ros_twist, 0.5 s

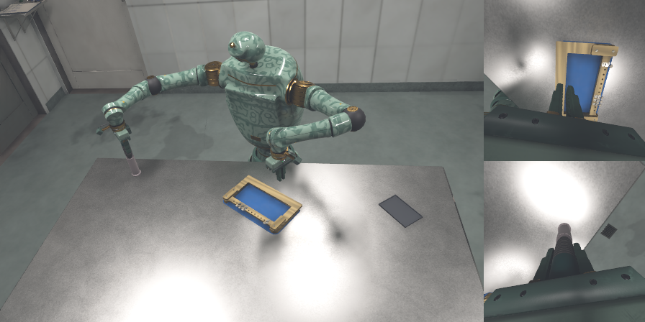R 599 -445 164, 1 0 -100, -39 -92 0, 35. L 440 301 160, 0 1 -100, 94 -34 0, 8. Base. Camera 1422 883 1282, -59 -46 -66, -54 84 -11

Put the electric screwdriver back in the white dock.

right_twist: {linear: {x: 0.001, y: 0.000, z: -0.001}, angular: {x: 0.01, y: 0.00, z: 0.00}}
right_gripper: {position: 0.062}
left_twist: {linear: {x: 0.000, y: 0.000, z: 0.000}, angular: {x: 0.00, y: 0.00, z: 0.00}}
left_gripper: {position: 0.009}
cmd_vel: {linear: {x: 0.000, y: 0.000}, angular: {z: 0.000}}
